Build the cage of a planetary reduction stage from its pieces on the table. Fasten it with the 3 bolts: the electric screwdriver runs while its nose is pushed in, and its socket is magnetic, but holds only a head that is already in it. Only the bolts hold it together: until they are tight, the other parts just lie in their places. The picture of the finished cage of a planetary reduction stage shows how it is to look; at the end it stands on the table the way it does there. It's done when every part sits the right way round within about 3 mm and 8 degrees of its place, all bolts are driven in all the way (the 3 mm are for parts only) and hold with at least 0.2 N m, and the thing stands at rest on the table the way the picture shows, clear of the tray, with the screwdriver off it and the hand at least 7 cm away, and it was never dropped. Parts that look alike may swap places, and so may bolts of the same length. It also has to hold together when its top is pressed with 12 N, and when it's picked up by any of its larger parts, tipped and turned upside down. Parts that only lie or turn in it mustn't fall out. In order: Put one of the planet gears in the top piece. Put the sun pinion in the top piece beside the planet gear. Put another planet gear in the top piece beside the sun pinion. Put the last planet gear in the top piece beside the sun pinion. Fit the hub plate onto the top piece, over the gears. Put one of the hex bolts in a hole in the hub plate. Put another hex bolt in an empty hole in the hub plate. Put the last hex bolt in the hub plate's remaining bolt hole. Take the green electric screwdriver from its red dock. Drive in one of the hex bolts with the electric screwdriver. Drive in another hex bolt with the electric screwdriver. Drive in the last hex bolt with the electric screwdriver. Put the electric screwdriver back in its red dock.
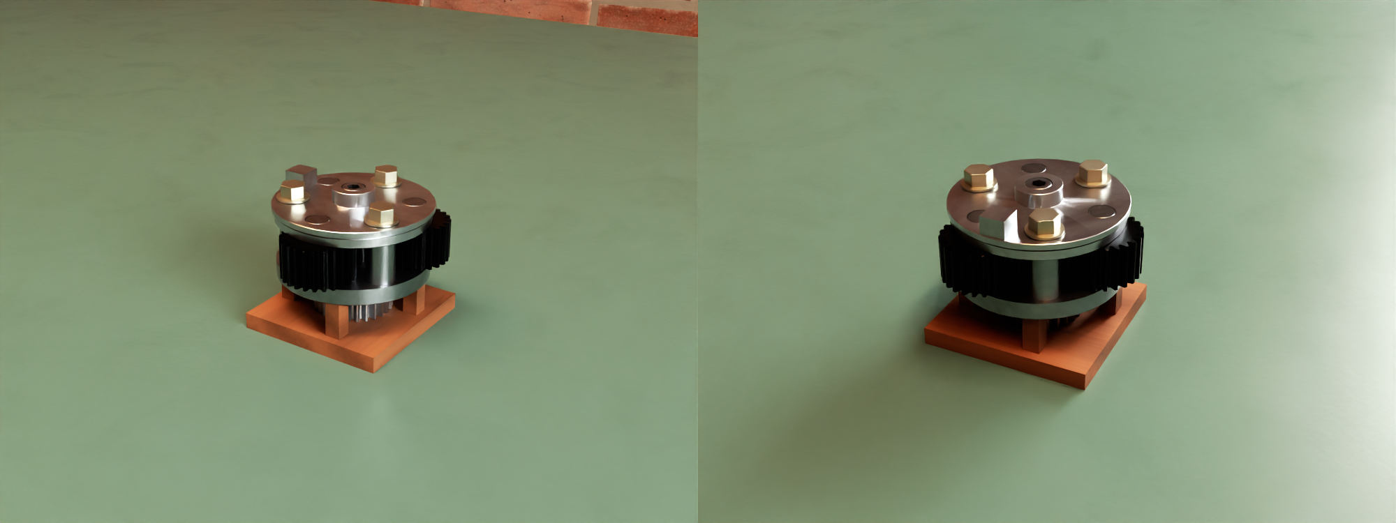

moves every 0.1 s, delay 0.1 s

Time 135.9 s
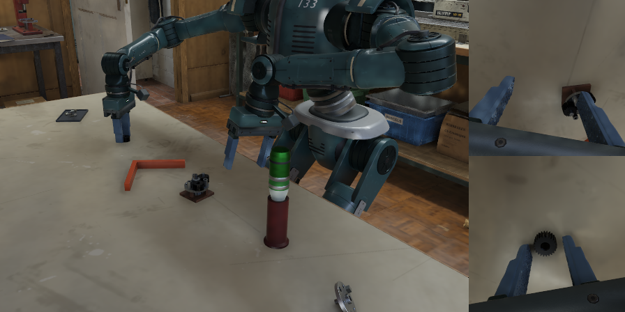C523 R420622568501600500478500402038e448556637 L507604482475597504417481447076e578538433

L535499468508485511500
L534498461508486511500
L533498459509486511500e577497541
L532499457509486511500
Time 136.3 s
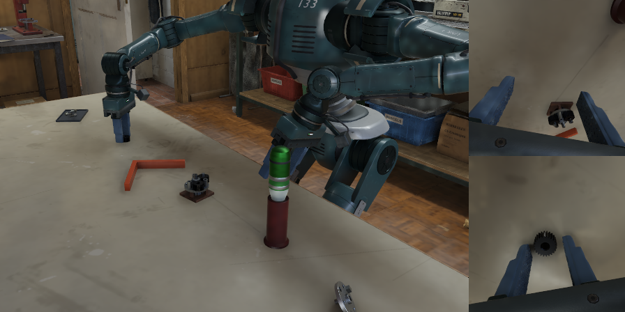C523 R420622568500600500478500402038e448556637 L523604470457590508435475428076e615538441

L531499456510487511500e552498544
Re499498499 L529499456510488511500
L524500454509490510500e523502526
Re500497499 L519501451508491508500
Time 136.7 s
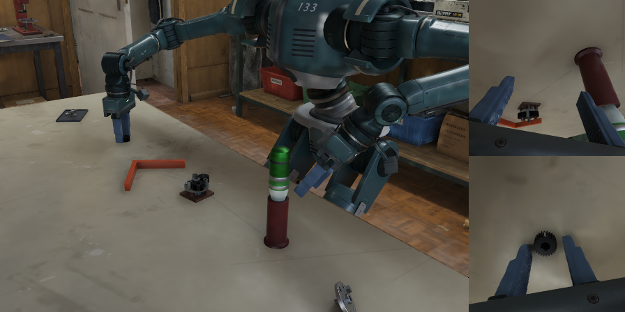C523 R420622568500600500478500402038e447557637 L537603449440579510457479412076e640537461

L514502451508493507500e502509502
Re500498499 L512502448507493506500
R501501500 L510503449507494506500e492512491
Re500497499 L510501447507494506500
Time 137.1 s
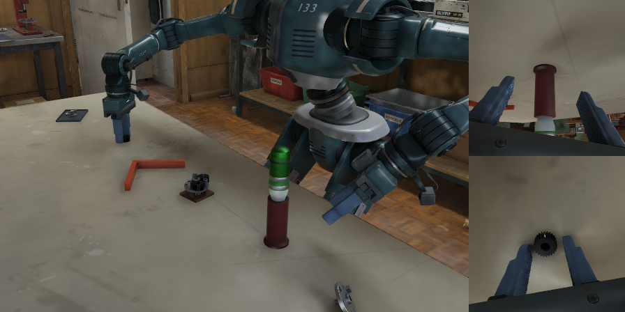C523 R420621568500600500478500402038e447557637 L542604427431571512469486406076e639540459

L510502448507494506500e484507484
L510501446507493506500
L511505449508494506500
L510505451507495506500
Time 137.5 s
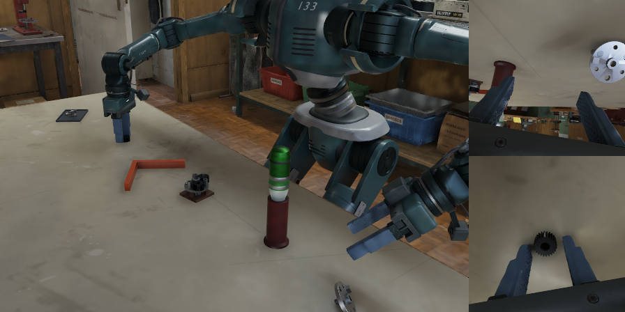C523 R420622568500600500478500402038e447557637 L546604407424564513477493403076e633541453

L507507459506495505500
L505510469504496503500
L503511482502498502500
L502510493
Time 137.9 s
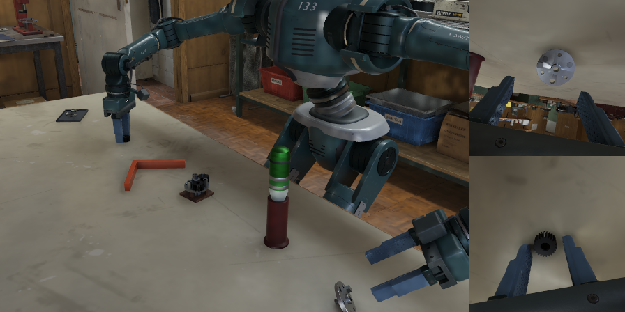C523 R420622568500600500478500402038e447557637 L549608389419557513484500401076e617540442

L501507499
hold
hold
hold
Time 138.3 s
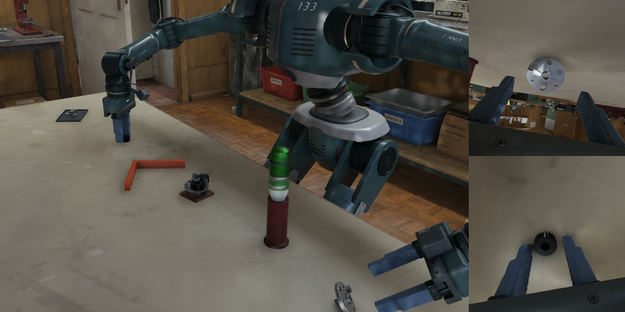C523 R420622568500600500478500402038e447557637 L550610388418556513484500401076e616540441

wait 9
R500500500500500500495
hold
hold
R500500500500500500495
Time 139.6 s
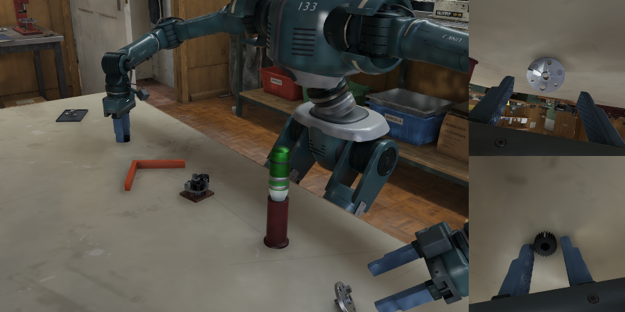C523 R420622568500600500478500402033e447557637 L550610388418556513484500401076e616540441

hold
R500500500500500500495
hold
R500500500500500500495
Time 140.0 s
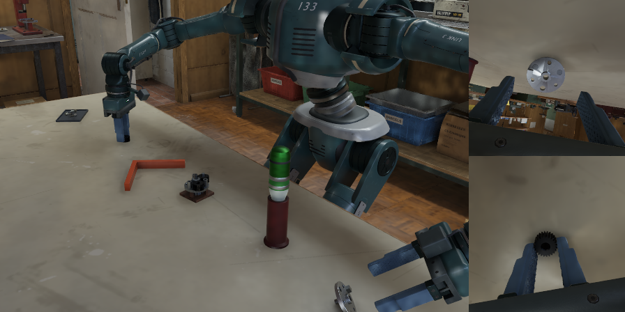C523 R420622568500600500478500402025e447557637 L550610388418556513484500401076e616540441

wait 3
R500497500
R500493500
R501485499
R502479496
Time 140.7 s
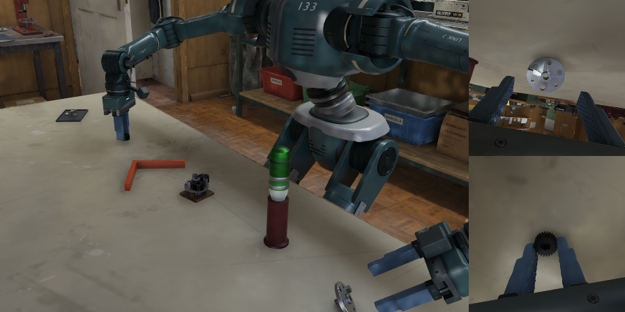C523 R420619568500600500478500402025e447556637 L549610388418556513484500401076e616540441

R507477489
R513478481
R519481472
R523485465
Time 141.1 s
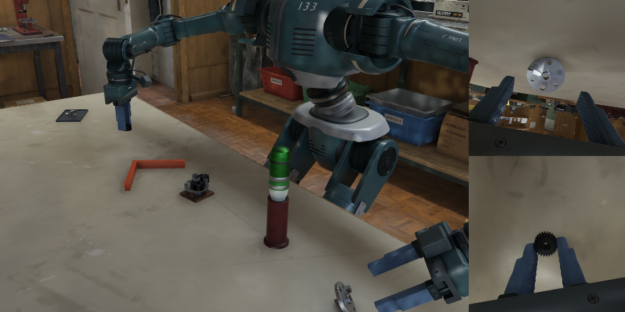C523 R424610562500600500478500402025e446555635 L550610388418556513484500401076e616540441

R526488460500501500500
R527489459
R528491457
R529495457
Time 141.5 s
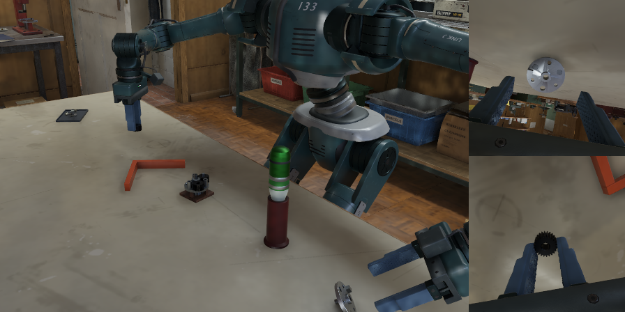C523 R436605543500600500477500403025e441558617 L550610388418556513484500401076e616540441

R529498457
R529499457
R528500457500501500500
R527501457
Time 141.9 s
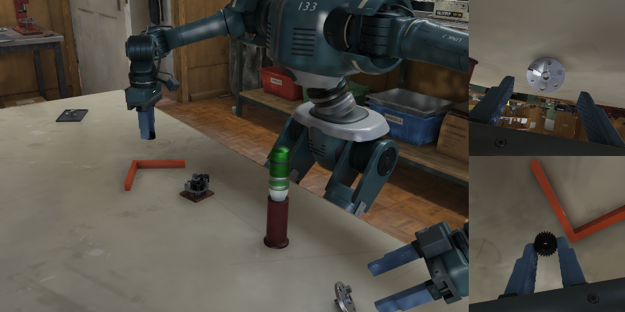C523 R448604524500600501477501403025e441560598 L550610388418556513484500401076e616540441

R528501457
R528500458
R528499457
R527499457
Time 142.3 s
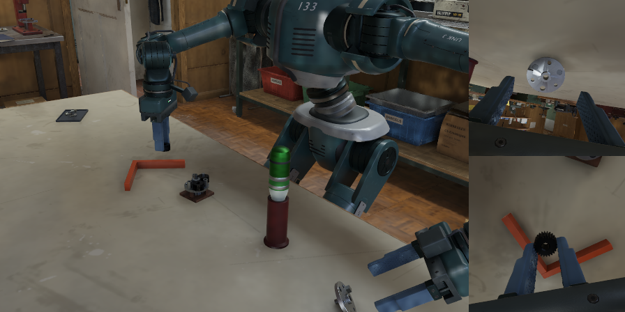C523 R460605505500600501477501403025e445560578 L549610388418556513484500401076e616540441

R526500459
R524502463499501500500
R519506472
R513509481
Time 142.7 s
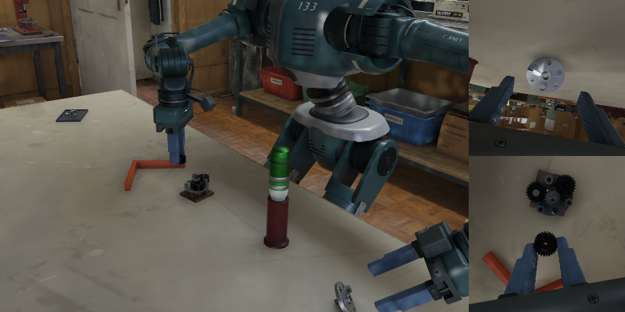C523 R469606490500600501476501403025e453559562 L550610388418556513485500401076e616540441

R507509490
R503507496
R500505499
R500502500
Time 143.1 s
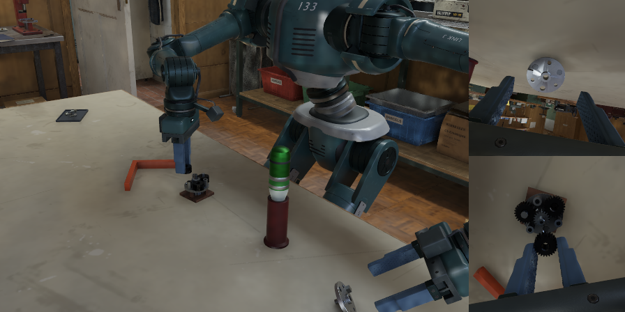C523 R471609487500600500476500403025e455560560 L550610388418556513484500401076e616540441

hold
hold
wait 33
R500501500501500503500
R499502500502500508500
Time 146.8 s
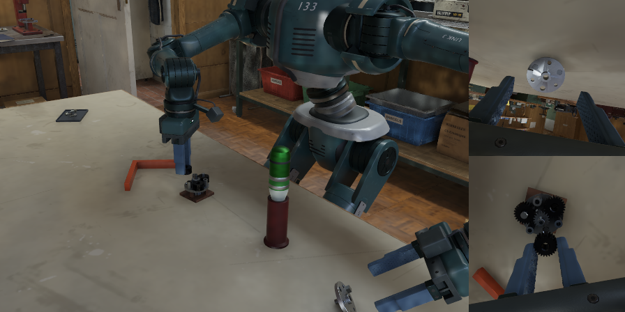C523 R471609487500600500476500403025e455560560 L550610388418556513484500401076e616540441

R499502500502500511500
R499501500502499512500
R498502500502500510500
R499504499
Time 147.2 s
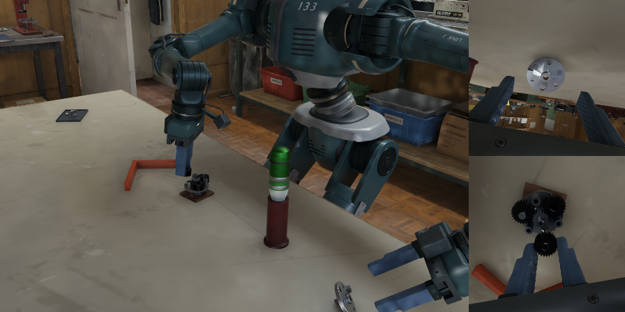C523 R471610487484599504476500403025e457558557 L550610388418556513484500401076e616540441

R500505500
R500505500
R500505500
R500505500
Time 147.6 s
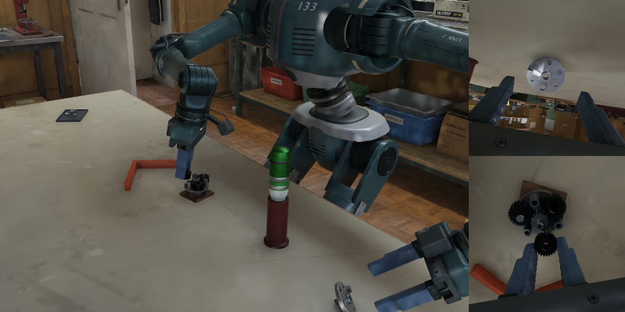C523 R470612487482598504476500403025e458559556 L549610388418556513484500401076e616540441

R500505500
R500505500
R500504500
hold
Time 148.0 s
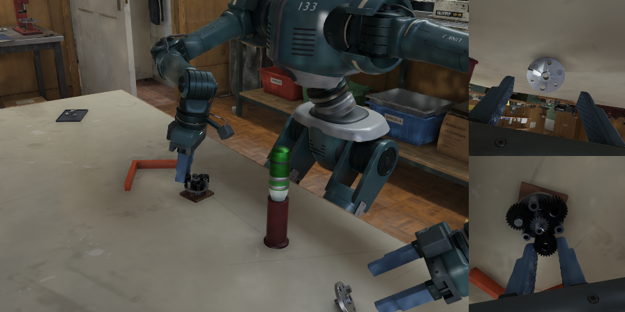C523 R470614487482598504476500403025e458560556 L550610388418556513484500401076e616540441

hold
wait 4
R500501500
R500502500
R500502500
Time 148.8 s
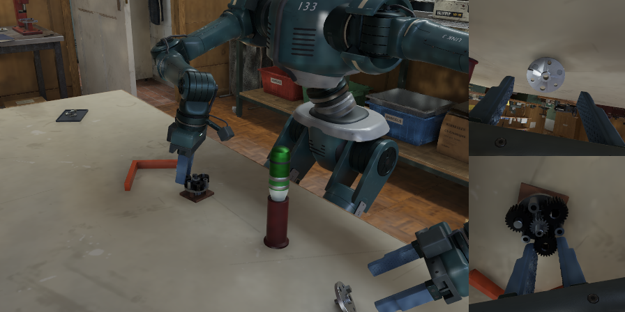C523 R470615487482598504476500403025e458560556 L550610388418556513484500401076e616540441

R500502500
R501503500
R502503500
R503502500
R503503500500499497500
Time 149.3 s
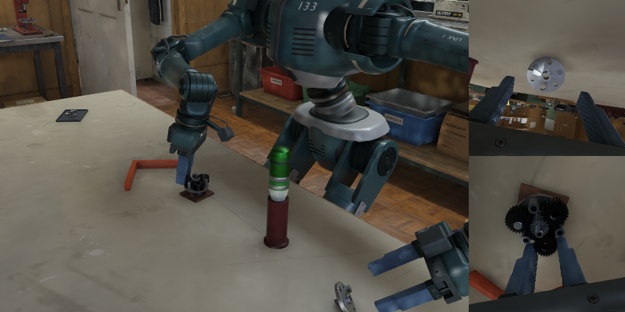C523 R471615487482598504476500403025e458560556 L550610388418556513484500401076e616540441

R502503500499499492500
R501504500498500488500
R501503500498500488500
R501503500498500491500
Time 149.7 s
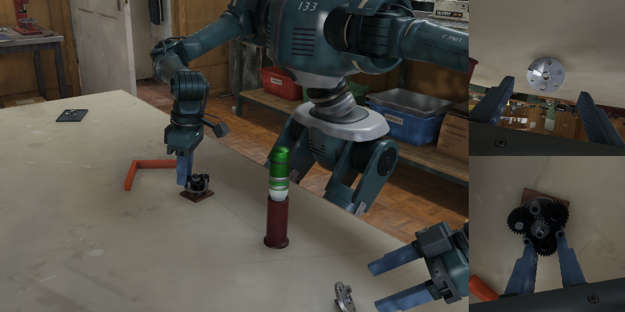C523 R471615487494600502476500403025e457561558 L550610388418556513484500401076e616540441

R501502500
hold
hold
hold
Re496487499
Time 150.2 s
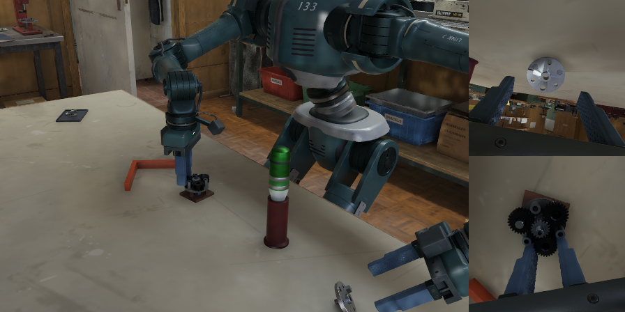C523 R472616487499600500476500403025e456563560 L550610388418556513484500401076e616540441

hold
hold
hold
hold
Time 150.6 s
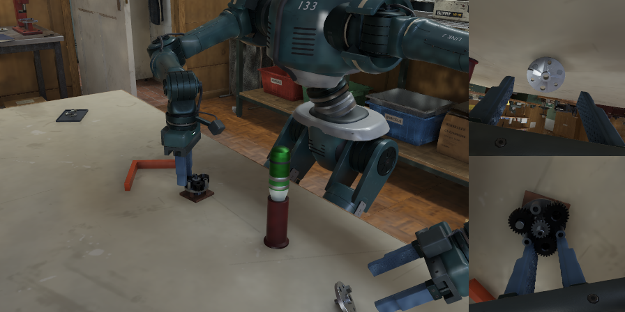C523 R472616487500600500476500403025e455559560 L550610388418556513484500401076e616540441

hold
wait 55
R500501500500500500514
R500501500500500500506
hold
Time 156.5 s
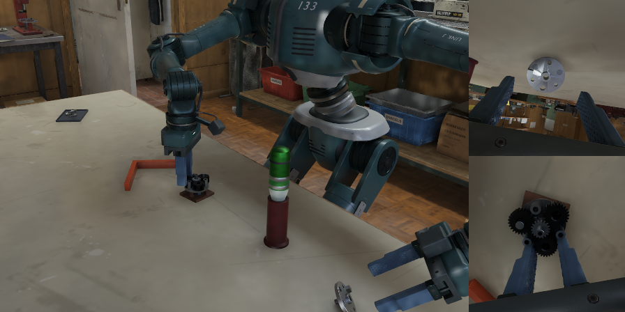C523 R472616487500600500476500403032e455559560 L550610388418556513484500401076e616540441

hold
hold
R500498500 L498502500
R500496500 L495504500501501500500
R500491500 L491507502501502500500
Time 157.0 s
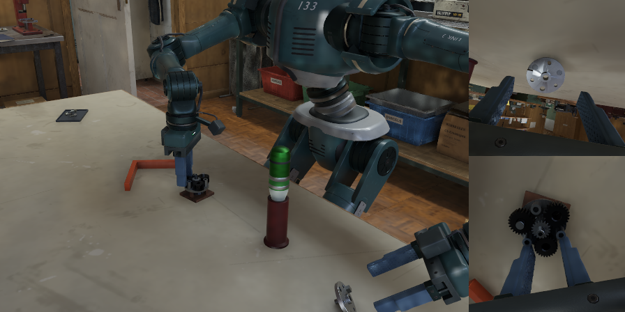C523 R472615487500600500476500403031e455559560 L549611388418556514484501401076e614540441

R500486500 L488509503501502499500e490506496
R499481503 L487509502500502499500
R498478508 L487509502500502500500
R496479518 L487508502
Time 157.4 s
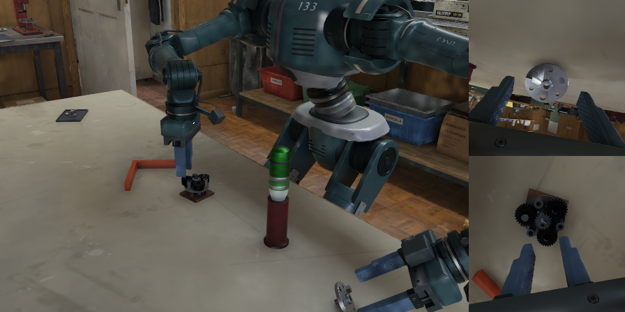C523 R472609488500600500476500403031e454557560 L544614389419557517481502402076e611542439

R495483528 L491507502
R492489539 L494504501
R490494546 L496502501
R490496551
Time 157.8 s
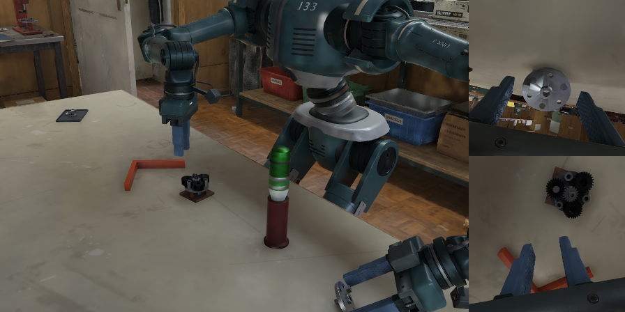C523 R468602504499600500476500403031e445554575 L540617389419556517480502402076e607543438

R490496552 L499501500
R490497552501500499500 L500501500
R489497551
R490497546
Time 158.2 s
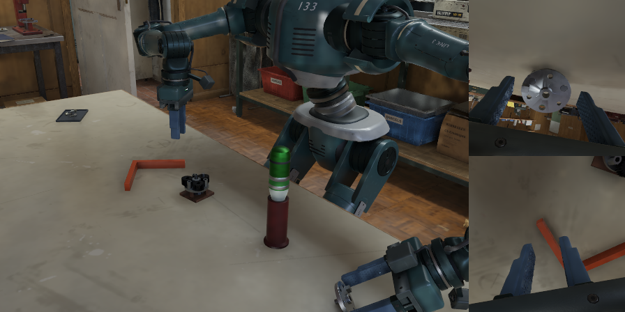C523 R464600526500600500476500403031e439554596 L540617390419556517480502402076e607544438

R492498539
R495499529
R497499518
R499500508
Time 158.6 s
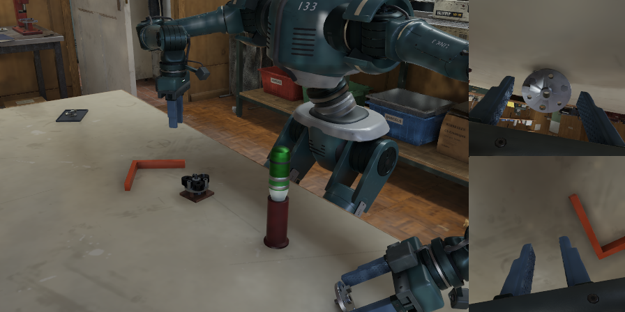C523 R462600538500600500476500403031e439553608 L540617390419556517480502402076e607544438

hold
hold
R500500500
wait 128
L500500500500500500493
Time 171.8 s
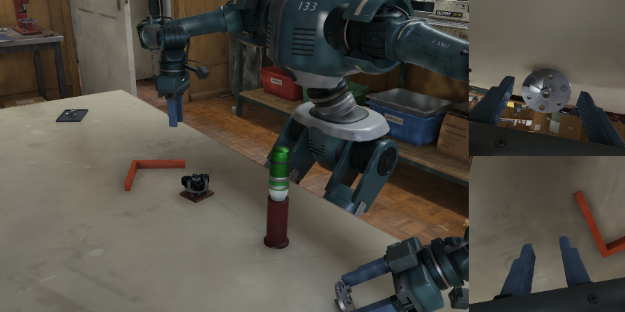C523 R462600539500600500476500403031e439553610 L540617390419557517481502402076e607544438

hold
L500500500500500500493
hold
L500500500500500500493
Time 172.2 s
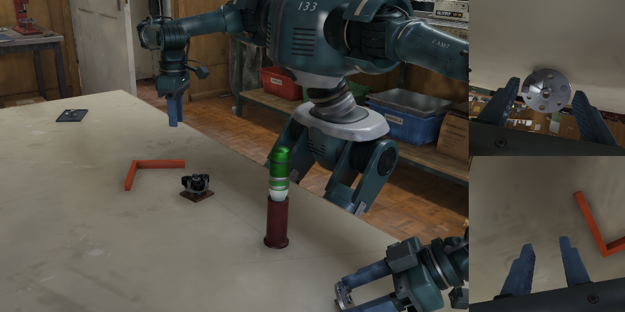C523 R462600539500600500476500403031e439553610 L540617390419557517481502402064e607544438

hold
L500500500500500500493
hold
L500499500500500500493
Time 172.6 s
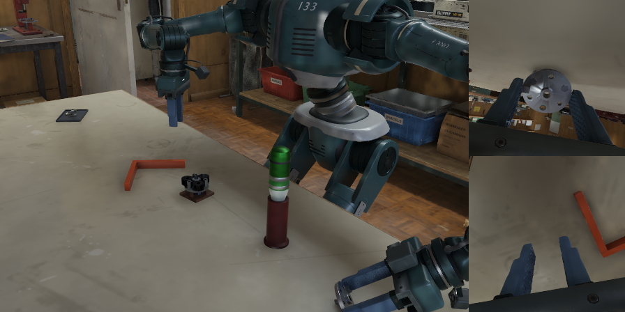C523 R462600539500600500476500403031e439553610 L540617390419556517480502402057e607543438

L500496500500500500504
L500491500
L500484501499501500500
L501478502496502499500
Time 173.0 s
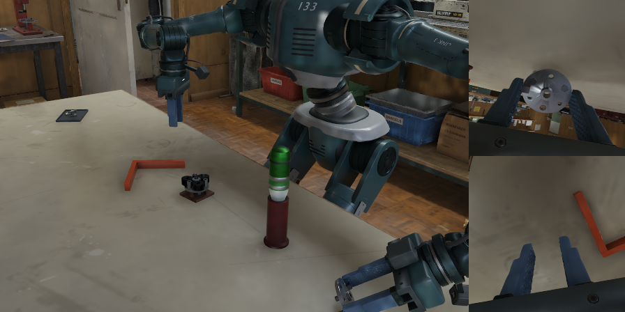C523 R462600539500600500476500403031e439553610 L540615390419557517480502402056e608543438

L502478505490506497500
L504482509484511495500
L505488513479517492500
L506492515476521491500
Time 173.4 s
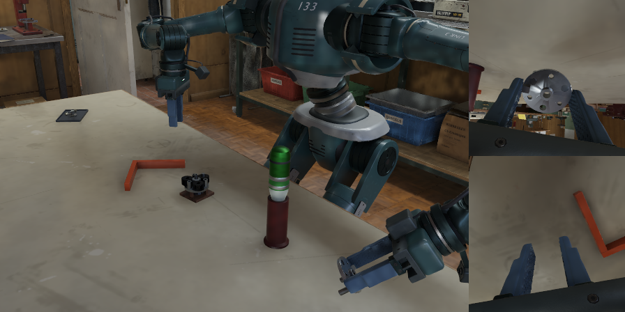C523 R462600539500600500476500403031e439553610 L541607393425564516468486406056e617540442

L506494517474524490500
L507494517475525489500
L507494517477527489500
L507494516478528488500
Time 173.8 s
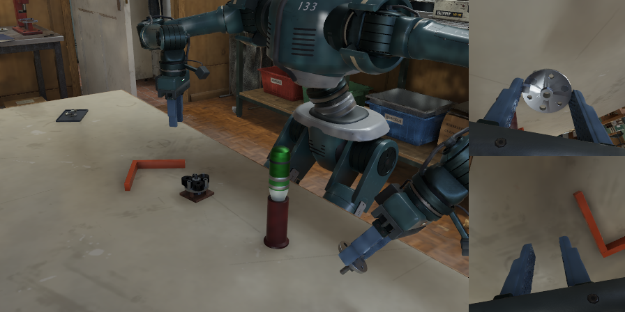C523 R462600539500600500476500403031e439553610 L544604400441580513435462434056e624539446

L507494516480528488500
L507493516482530488500
L508493517484531488500
L508494518485531487500
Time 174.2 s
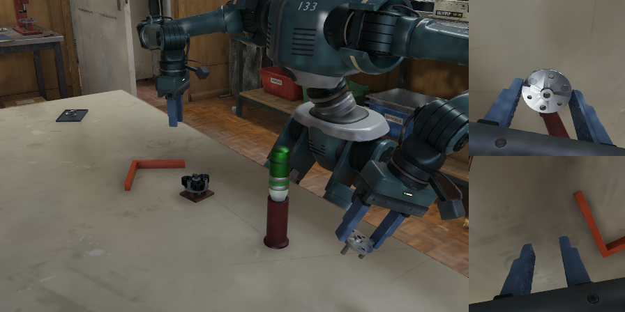C523 R462600539500600500476500403031e439553610 L547601408463593509408464486056e627539448

L508494524487531487500
L507495531489530487500
L507496539492528488500
L506496546493528488500
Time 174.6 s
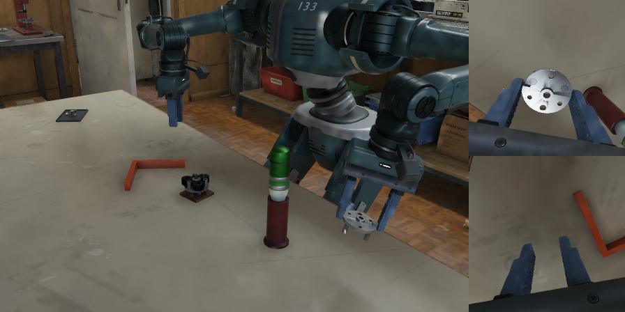C523 R462600539500600500476500403031e439553610 L551599421484599504407483534056e628539449

L505497551495526489500
L502498553497523489500
L494499551499518491500
L485499549499512494500
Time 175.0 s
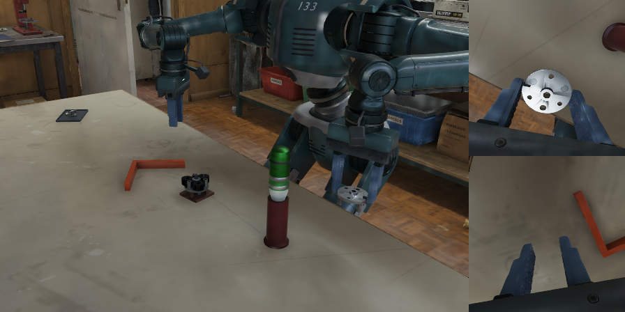C523 R462599539500600500476500403031e439553610 L552598440499600500421499562056e628539449

L476500547500506497500
L470500545e459493476
L467501541
L464502537e444490478
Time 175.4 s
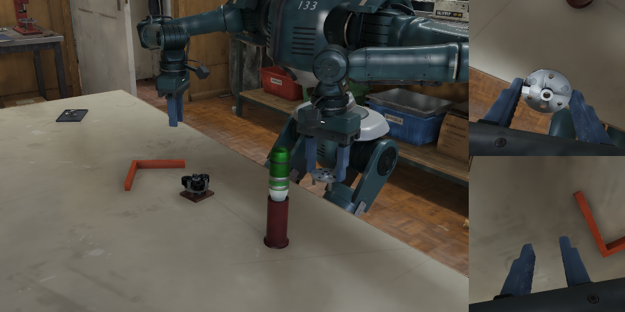C523 R462599539500600500476500403031e439553610 L542597459503600499427503568056e615537441

Re500504500 L459501530
L453500523e435490487
Re499504499 L450501517
L447500512e439490499
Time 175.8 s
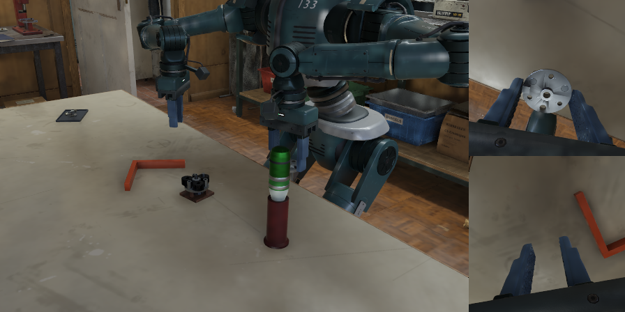C523 R462599539500600500476501403031e439553610 L524598471503600499427503568056e589534433

L447502510
L446500509500501501500
L448502510
L448501509
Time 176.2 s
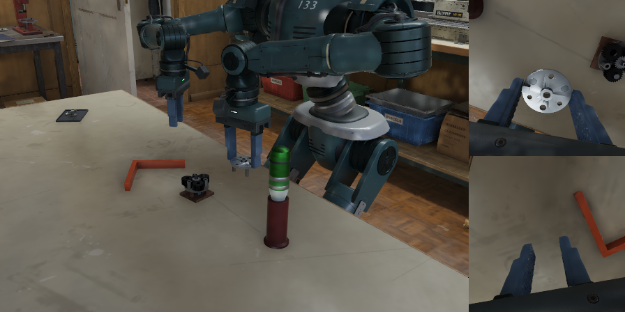C523 R462600539500600500476500403031e439553610 L498599477503600499427503568056e559532436

L449502509
L453504508
L463508506
L474511504
